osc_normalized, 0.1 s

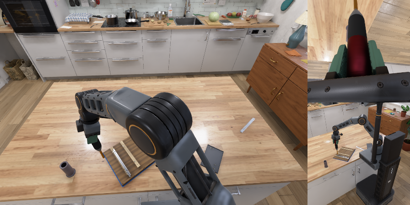R 404 399 297, -11 21 -97, -90 -45 1, 35. Base. Camera 23 161 829, 73 -5 -68, -7 -100 0

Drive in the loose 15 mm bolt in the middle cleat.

[0.014, -0.135, -0.030, 0.006, -0.003, 0.056, 1.00, 0.000, 0.000, 0.000]
